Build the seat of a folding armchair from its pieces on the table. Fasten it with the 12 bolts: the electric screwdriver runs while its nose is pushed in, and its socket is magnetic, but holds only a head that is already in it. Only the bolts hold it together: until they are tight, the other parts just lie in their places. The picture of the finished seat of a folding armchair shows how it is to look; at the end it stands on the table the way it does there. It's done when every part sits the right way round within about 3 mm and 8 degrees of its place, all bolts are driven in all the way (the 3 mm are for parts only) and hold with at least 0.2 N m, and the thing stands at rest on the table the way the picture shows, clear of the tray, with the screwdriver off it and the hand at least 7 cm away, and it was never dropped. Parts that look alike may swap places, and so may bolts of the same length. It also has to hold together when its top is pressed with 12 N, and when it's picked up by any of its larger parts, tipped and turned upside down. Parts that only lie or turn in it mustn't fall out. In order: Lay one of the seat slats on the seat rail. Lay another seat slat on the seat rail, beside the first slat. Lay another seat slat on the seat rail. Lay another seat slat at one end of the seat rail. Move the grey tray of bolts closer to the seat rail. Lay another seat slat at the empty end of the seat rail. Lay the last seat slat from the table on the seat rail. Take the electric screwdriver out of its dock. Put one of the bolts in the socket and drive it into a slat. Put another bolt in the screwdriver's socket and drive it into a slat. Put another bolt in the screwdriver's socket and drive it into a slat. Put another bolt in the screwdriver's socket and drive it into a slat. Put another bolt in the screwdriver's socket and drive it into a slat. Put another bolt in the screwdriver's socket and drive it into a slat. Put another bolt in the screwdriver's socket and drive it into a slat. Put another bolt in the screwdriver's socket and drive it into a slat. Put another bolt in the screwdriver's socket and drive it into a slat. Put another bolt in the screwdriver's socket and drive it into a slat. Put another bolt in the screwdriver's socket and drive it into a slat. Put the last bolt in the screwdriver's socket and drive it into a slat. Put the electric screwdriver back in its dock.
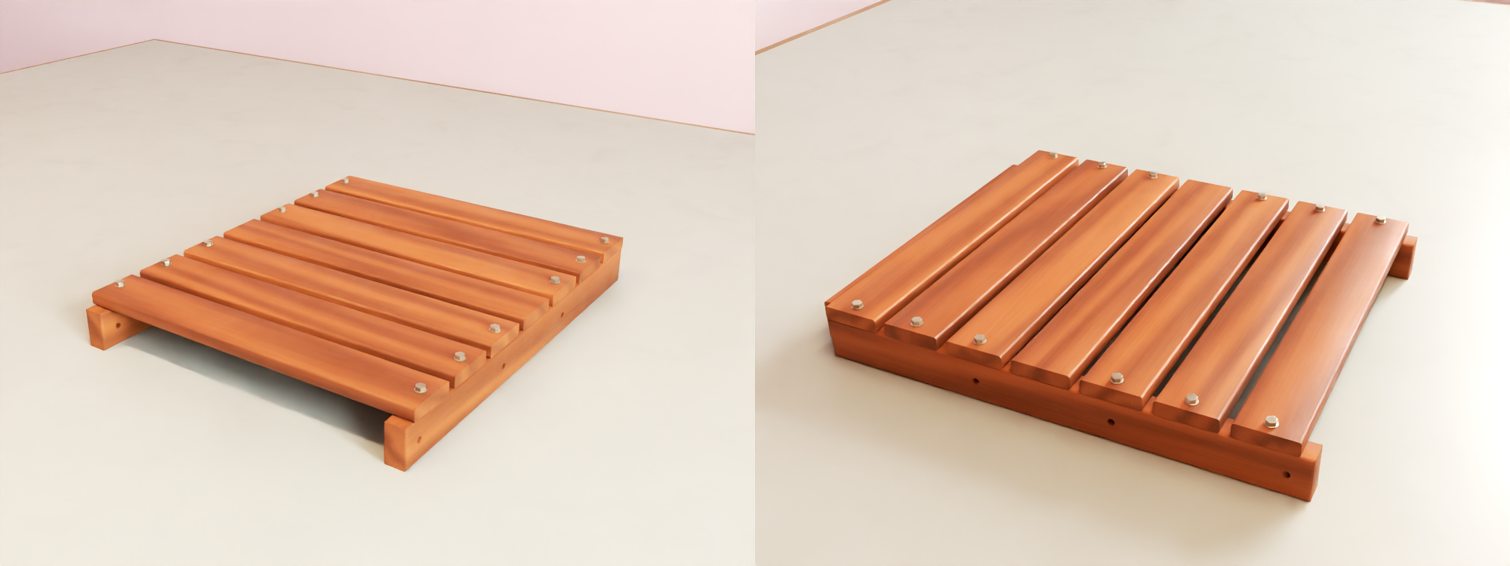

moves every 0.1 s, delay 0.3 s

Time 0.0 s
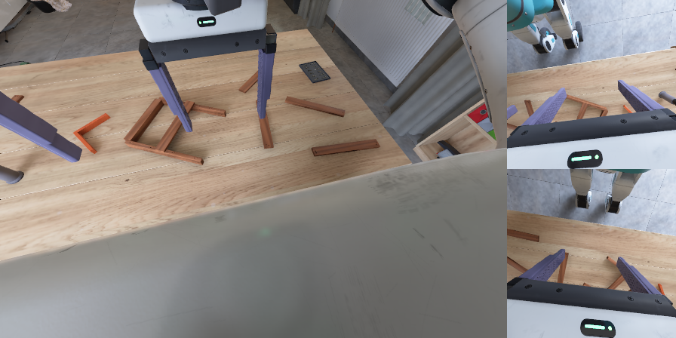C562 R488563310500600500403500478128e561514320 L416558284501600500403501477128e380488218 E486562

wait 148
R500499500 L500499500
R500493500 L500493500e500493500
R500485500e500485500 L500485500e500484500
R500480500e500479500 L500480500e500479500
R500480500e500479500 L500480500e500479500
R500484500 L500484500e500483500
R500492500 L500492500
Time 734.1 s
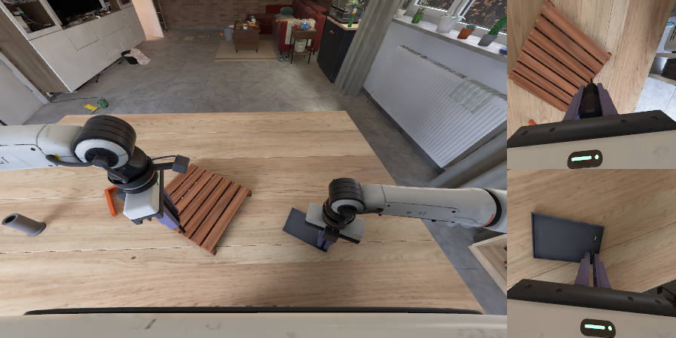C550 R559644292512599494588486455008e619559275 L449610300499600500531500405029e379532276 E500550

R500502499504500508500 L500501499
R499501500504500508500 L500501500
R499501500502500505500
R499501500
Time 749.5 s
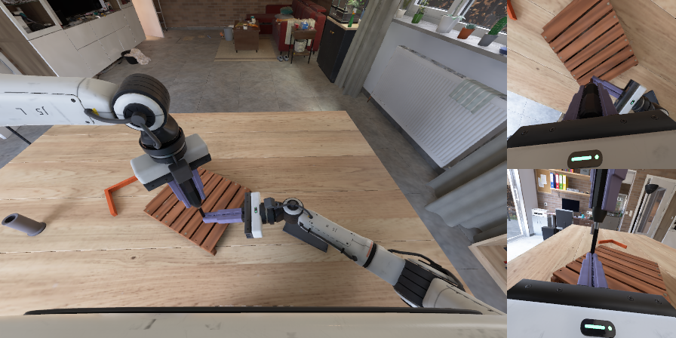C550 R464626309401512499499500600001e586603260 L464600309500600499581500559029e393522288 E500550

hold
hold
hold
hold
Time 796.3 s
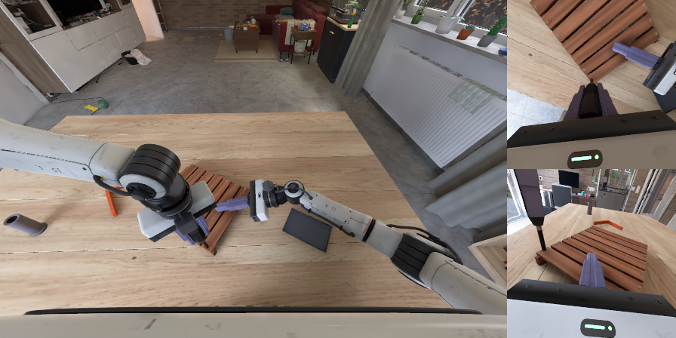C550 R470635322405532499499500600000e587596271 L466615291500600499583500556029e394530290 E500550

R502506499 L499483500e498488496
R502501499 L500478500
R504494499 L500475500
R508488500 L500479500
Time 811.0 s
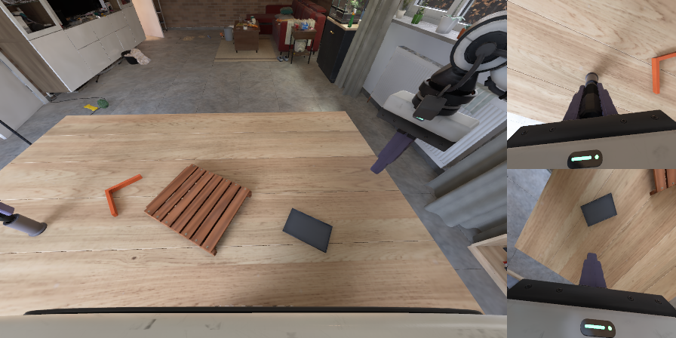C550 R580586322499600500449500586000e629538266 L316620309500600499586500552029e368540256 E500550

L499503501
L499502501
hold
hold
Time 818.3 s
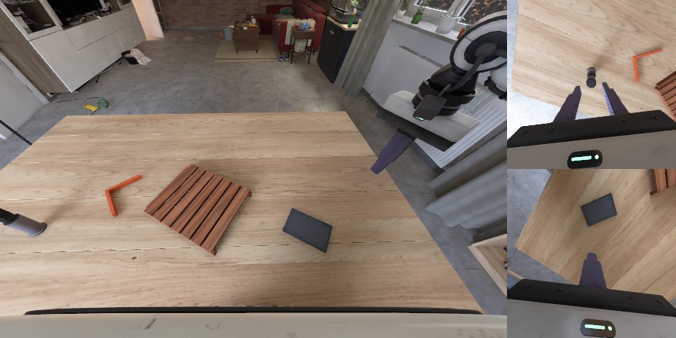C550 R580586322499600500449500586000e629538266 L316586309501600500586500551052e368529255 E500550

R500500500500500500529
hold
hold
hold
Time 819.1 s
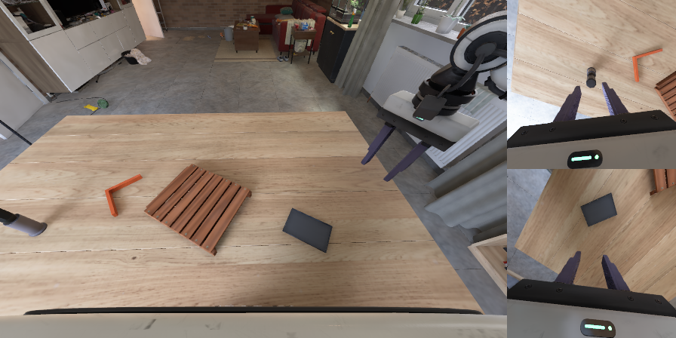C550 R580586322499600500449500586052e629538266 L316586309501600500586500551052e368529255 E500550

hold
hold
hold
hold
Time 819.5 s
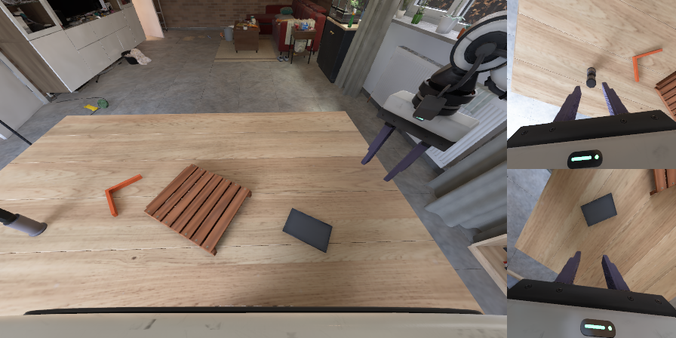C550 R580586322499600500449500586052e629538266 L316586309501600500586500551052e368529255 E500550

done
